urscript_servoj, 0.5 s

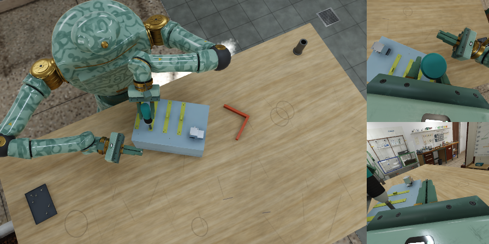R joints 116 50 -115 128 134 30 120, 551 -35 227, 58 82 -3, 82 -58 -1, 2. L joints 123 30 -70 131 122 -116 118, 449 47 291, 56 -24 -79, -39 -92 0, 34. Torso joints 179. Base. Camera 864 8 1384, -29 13 -95, 43 90 0
servoj([2.0328, 0.8788, -1.9988, 2.2269, 2.3352, 0.5299, 2.0862]) # right
rq_move(251) # right
servoj([2.1526, 0.5230, -1.2137, 2.2950, 2.1225, -2.0226, 2.0546]) # left
rq_move(177) # left
set_torso([0.179])
set_base([0.000, 0.000, 0.0000])

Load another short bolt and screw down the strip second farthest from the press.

servoj([2.0335, 0.8775, -1.9987, 2.2255, 2.3364, 0.5294, 2.0866]) # right
rq_move(255) # right
servoj([2.1155, 0.5508, -1.1959, 2.2820, 2.1312, -2.0048, 2.0012]) # left
rq_move(253) # left
set_base([0.000, 0.000, -0.0001])
